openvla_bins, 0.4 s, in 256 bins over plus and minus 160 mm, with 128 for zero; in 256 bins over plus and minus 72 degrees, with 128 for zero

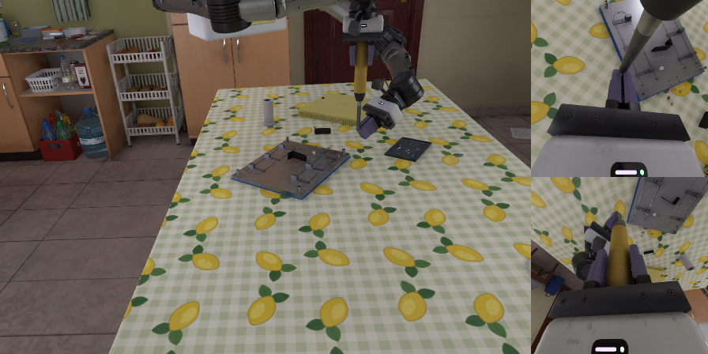R 245 -301 1095, 6 88 47, -98 -4 20, 31. L 273 -127 1194, -71 70 -5, -45 -40 80, 2. Base. Camera 571, -6 -88 -47

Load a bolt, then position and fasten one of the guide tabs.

129 128 129 129 145 137 0 128 128 128 128 128 128 0 128 128 128
